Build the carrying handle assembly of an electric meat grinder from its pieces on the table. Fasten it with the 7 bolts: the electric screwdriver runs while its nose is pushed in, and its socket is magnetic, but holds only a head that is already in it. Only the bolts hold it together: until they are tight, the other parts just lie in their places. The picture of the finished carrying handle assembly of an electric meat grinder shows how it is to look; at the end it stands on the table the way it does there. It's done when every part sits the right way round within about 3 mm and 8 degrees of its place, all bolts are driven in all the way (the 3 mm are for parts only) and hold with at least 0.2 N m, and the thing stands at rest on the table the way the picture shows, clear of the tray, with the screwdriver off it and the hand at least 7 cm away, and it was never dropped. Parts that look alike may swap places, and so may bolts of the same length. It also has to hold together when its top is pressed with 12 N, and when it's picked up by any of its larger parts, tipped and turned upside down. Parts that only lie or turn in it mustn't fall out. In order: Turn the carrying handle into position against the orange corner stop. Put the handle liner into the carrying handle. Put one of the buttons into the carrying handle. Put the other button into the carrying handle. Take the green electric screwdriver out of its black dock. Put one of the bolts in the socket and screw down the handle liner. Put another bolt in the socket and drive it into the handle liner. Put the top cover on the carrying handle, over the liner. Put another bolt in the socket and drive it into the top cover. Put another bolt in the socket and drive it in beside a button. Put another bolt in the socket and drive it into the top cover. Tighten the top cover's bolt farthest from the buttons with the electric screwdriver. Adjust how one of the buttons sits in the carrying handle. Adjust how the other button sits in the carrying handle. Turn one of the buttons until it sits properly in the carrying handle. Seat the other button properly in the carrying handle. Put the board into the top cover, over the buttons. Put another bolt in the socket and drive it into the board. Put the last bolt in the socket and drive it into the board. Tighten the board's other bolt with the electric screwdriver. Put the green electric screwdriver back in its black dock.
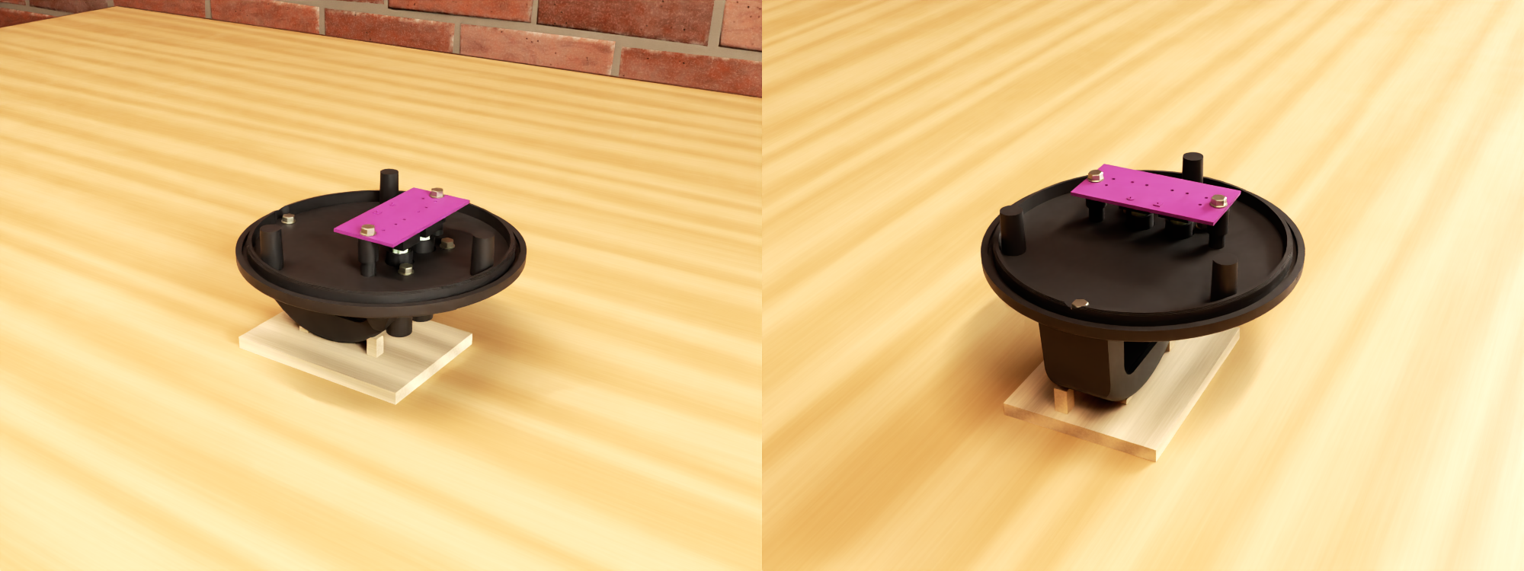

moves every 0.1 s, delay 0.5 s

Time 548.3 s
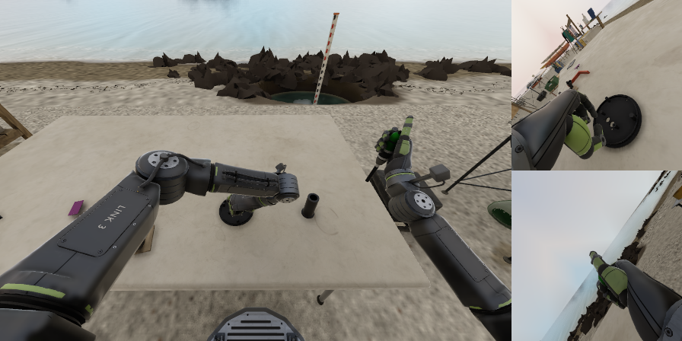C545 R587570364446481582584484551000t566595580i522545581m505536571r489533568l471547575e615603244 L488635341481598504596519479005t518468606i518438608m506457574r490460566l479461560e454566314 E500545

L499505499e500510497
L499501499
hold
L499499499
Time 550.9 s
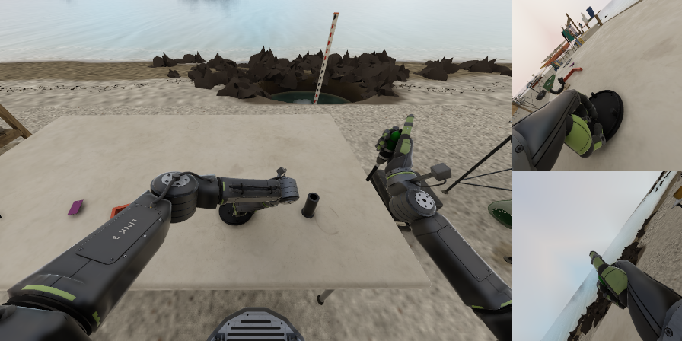C544 R585572364445481581584484552000t566595580i522545581m505536571r489533568l471547575e614605244 L488646343481598504596520481000t518464607i519442608m506457574r490460566l479461560e456579309 E500545

Li501503498m500500497l501500497
Lt500495498i501505498m500500497r500500497
Lm500500497r500500497l501500497
Lm500500497
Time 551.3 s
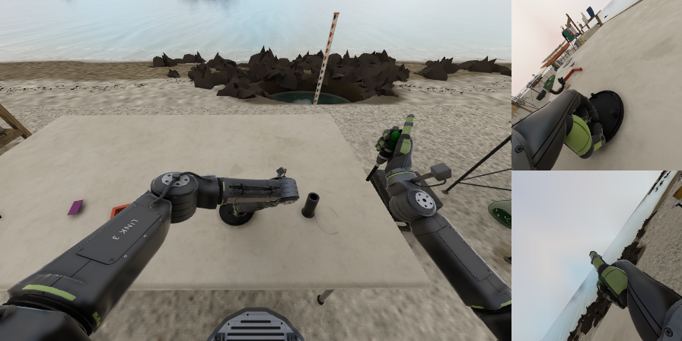C545 R587569364446481582584484552000t566595580i522545581m505536571r489533568l471547575e615603244 L489643344481598504596520480000t518466606i519445607m506457574r490460565l479461559e457576310 E500545

Lt500494498i500505498m500500497r500500497l500500498
Lm500500497l500500498
Lm500500497r499499497l500500498
L499498499t501494497i501506497m500500497l500499498
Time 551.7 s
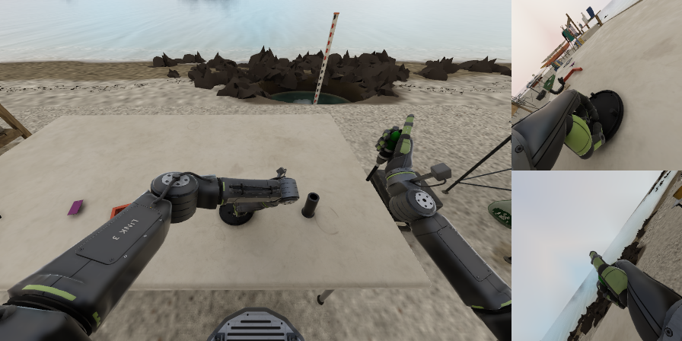C544 R585572364445481581584484552000t566595580i522545581m505536571r489533568l471547575e614605244 L488646343481598504596520481000t518465606i519445607m506457569r491460561l480461556e456579309 E500545

L499497499m500499498
L499494499m500499498r500499499l500499499
L498491499m500499499l500499499e501492502
L498489499r500499499
